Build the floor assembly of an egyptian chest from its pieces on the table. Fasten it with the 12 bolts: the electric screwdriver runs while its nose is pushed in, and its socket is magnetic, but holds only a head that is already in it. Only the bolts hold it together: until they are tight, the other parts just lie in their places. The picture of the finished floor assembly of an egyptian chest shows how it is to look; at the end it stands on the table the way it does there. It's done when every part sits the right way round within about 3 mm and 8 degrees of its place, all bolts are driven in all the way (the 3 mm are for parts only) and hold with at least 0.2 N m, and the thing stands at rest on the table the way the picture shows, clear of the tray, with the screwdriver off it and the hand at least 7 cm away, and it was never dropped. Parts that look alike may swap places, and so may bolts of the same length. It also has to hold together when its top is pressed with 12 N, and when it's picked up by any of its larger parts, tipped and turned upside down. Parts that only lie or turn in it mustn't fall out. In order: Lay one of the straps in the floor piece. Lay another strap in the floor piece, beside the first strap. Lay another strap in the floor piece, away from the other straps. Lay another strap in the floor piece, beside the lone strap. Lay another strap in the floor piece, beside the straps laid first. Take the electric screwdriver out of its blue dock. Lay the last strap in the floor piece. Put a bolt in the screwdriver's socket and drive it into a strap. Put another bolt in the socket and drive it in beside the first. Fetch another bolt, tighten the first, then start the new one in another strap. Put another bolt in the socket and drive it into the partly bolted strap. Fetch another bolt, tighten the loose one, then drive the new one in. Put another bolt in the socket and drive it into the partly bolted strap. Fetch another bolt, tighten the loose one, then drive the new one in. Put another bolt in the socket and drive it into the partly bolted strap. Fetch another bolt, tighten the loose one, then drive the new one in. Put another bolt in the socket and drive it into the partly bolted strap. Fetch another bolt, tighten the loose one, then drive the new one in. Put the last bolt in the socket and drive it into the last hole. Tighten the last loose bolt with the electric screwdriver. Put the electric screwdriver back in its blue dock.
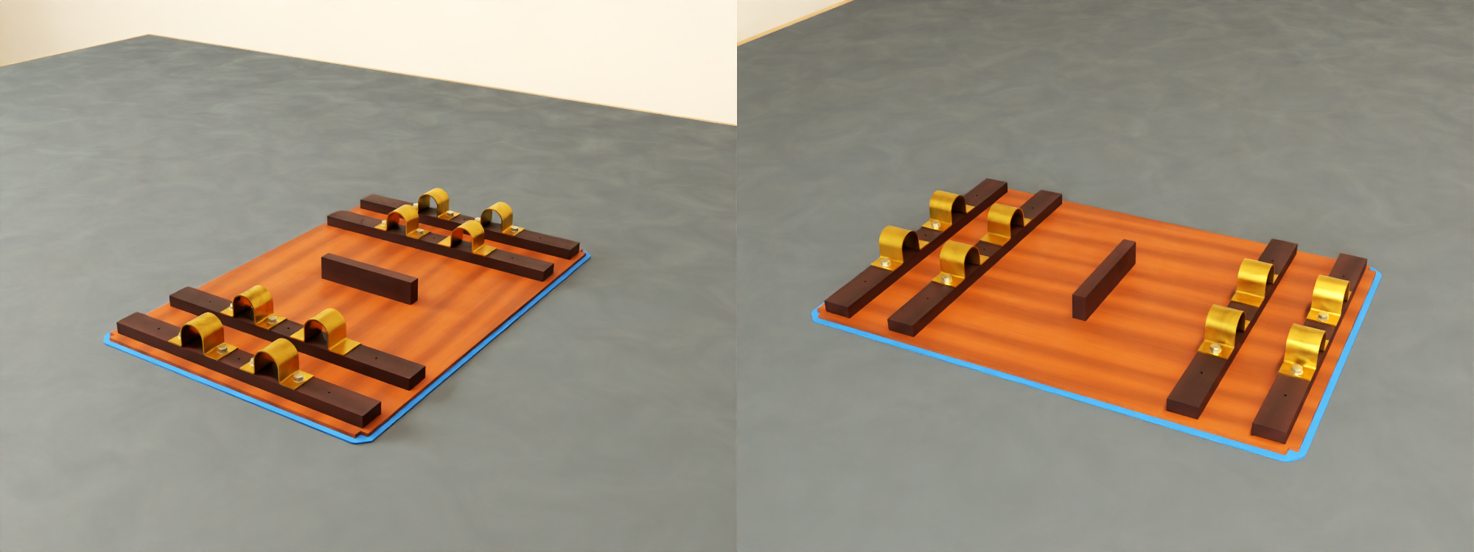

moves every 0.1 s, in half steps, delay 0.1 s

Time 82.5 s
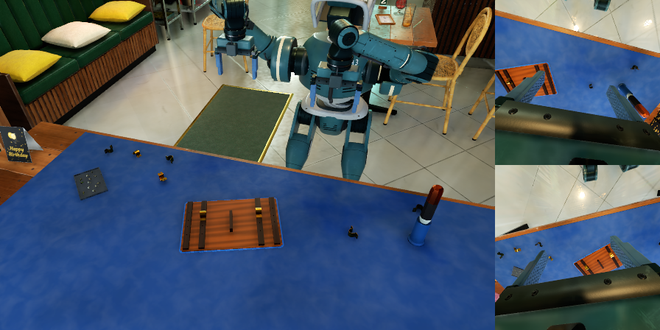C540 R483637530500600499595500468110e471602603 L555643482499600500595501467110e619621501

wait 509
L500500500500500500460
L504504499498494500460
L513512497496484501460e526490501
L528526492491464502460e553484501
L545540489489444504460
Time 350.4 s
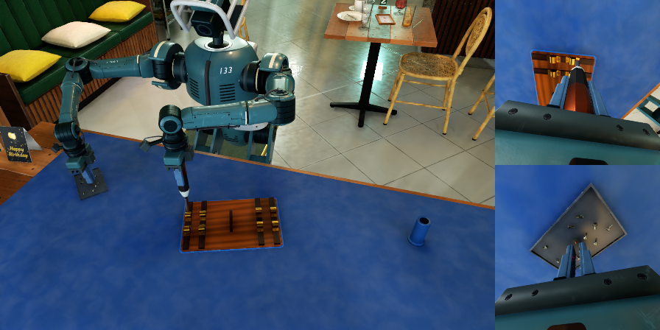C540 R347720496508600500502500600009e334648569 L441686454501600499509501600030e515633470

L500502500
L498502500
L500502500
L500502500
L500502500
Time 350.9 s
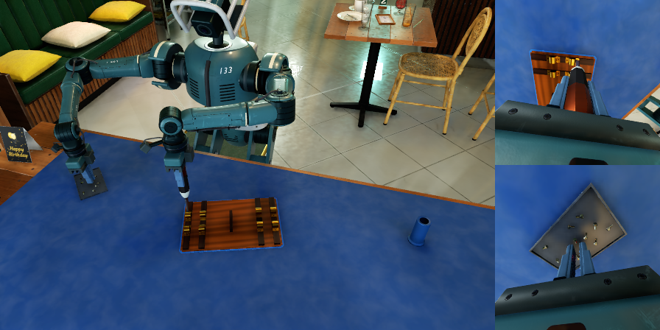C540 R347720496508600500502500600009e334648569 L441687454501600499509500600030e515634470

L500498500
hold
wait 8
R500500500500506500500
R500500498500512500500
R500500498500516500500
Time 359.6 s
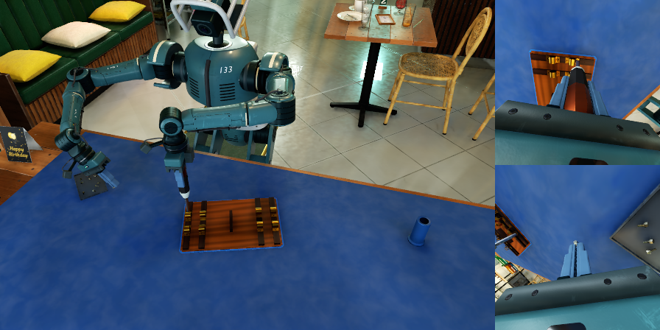C540 R376714483557581488423558525002e336656562 L441688454501600499509501600030e515634470

R561494472432436482500
R561496472430440484500
R561496472426446483500
R559494469422450484500
R559494469419454485500
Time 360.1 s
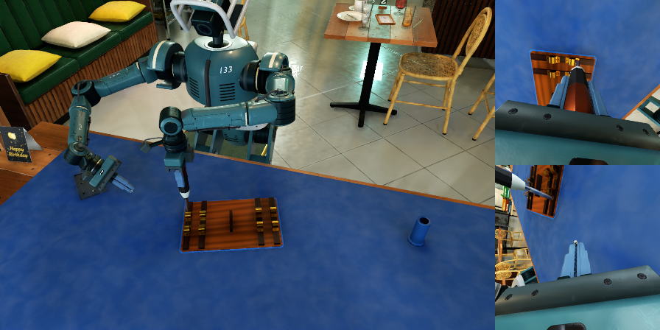C540 R394714474580556481447555436002e340670556 L441687454501600499509501600030e515634470

R561494472421460486500e523548478
R561492474427468487500
R556490475440478492500
R553490480458486494500
R548492485478494498500
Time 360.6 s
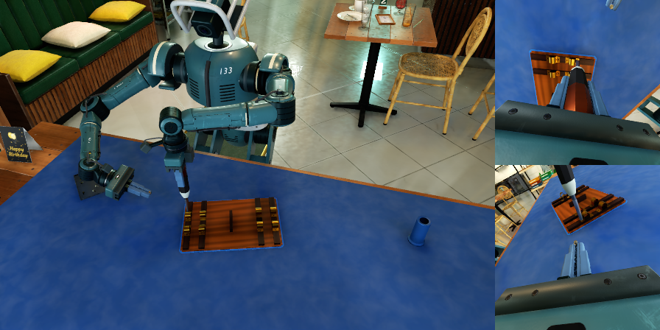C540 R408712467591535479475508404002e346680551 L441687454501600499509501600030e515634470

R539492490490498498500
R526494495
R513498497500500500500
hold
hold
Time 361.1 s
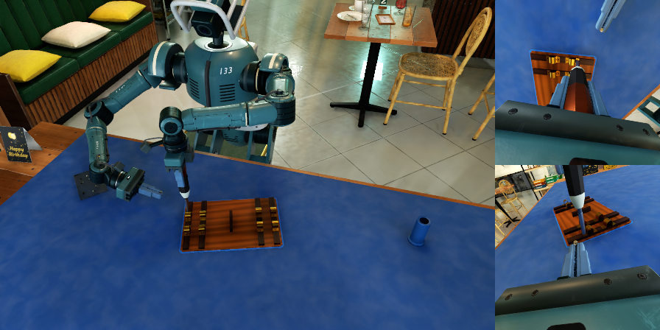C540 R417711464593530478478497403002e349683548 L441687454501600499509501600030e515634470

R500500500
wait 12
L500504500500498500500
L500502500500494500500
L500500500500492500500
L500498500
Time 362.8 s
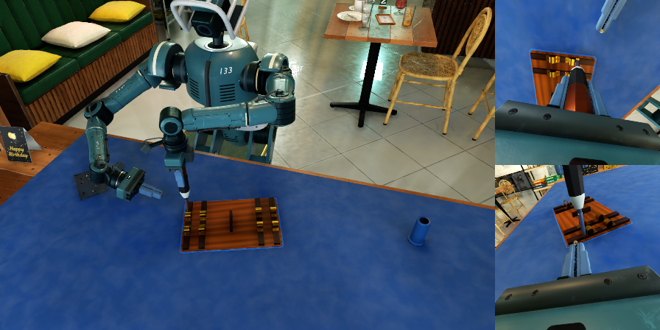C540 R418710464593531478478497403002e349683547 L441687454501600499507501600030e515634470

L500494500
L500490500
L502486498
L510486500
L516492501
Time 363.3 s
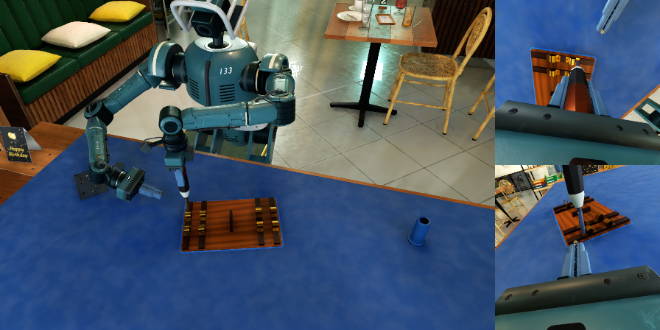C540 R418711464593531478478498403002e349683547 L442686454501600499505501600030e515633470

hold
hold
L500498500
hold
hold
hold
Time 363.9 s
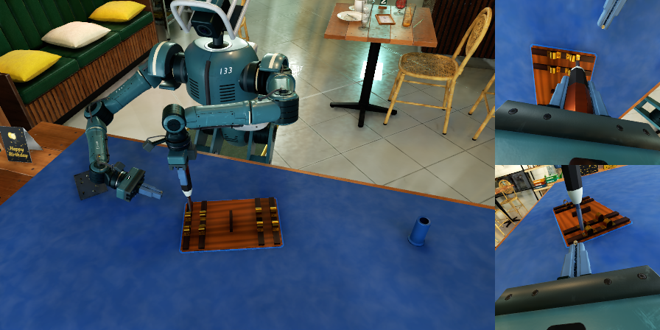C540 R418711464593531478478498403002e349683547 L444685454501600499505501600030e517633470

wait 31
L500496500
L500492500
L500484502
L498476502500498500500
L491468504500494500500
L477462512500490500500
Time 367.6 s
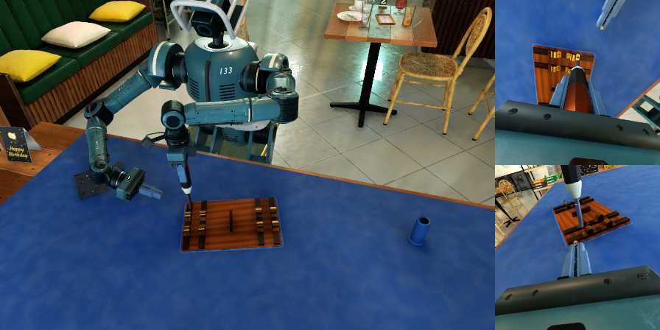C540 R418711464593531478478498403002e349683547 L443682454501600499503501600030e517632470

L461460519500482500500
L444460525500474502500
L435462528498470502500
L435466528498472500500
L444476525500476500500
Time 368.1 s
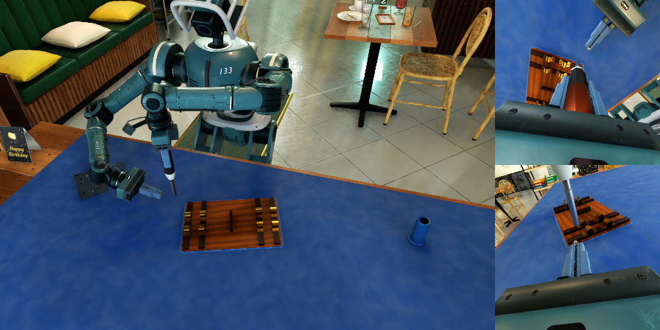C540 R418711464593531478478498403002e349683547 L430671461501600499482501598030e505626473

L460490518500482502500
L475500511500488502500
L489504504500494500500
L498504502
L500502500
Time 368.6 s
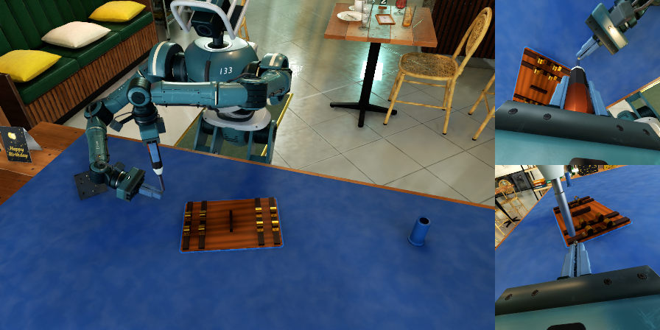C540 R418711464593531478478498403002e349683547 L422670464501600499470501595030e495625476

hold
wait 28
R502498500
R506496501
R510494502
R510496500
